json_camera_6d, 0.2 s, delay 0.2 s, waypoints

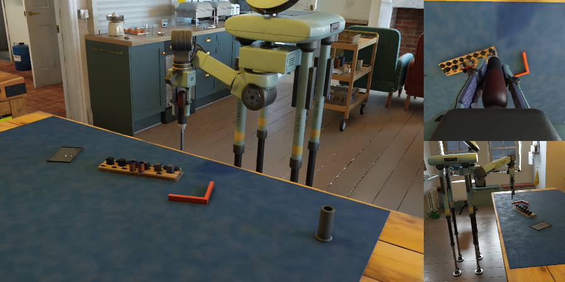R -107 -110 1492, -2 93 37, 85 21 -49, 30. Base. Camera 707, 2 -93 -37
{"arm": {"position": [-0.107, -0.110, 1.492], "rotation": [0.529, -0.299, 0.794, 0.848, 0.211, -0.485], "gripper": 0.030}, "base": [0.000, 0.000, 0.000]}

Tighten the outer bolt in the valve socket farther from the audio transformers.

{"arm": {"position": [-0.112, -0.076, 1.505], "rotation": [0.544, -0.293, 0.787, 0.839, 0.224, -0.496], "gripper": 0.001}, "base": [0.000, 0.000, 0.000]}
